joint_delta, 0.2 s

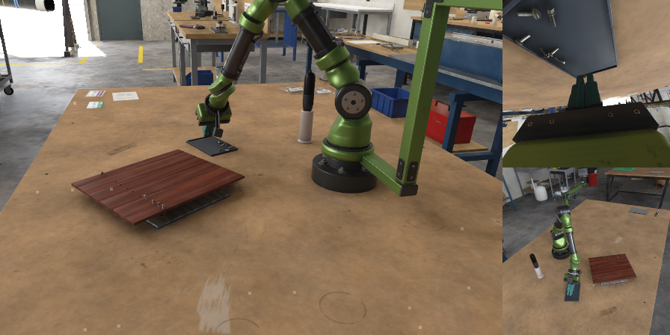R joints 25 32 -12 122 -102 26 131, 311 -340 38, 11 -64 -76, 99 16 0, 6. Camera 472 911 459, -22 -89 -40, -97 23 2

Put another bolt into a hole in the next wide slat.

R507458563478750538253494
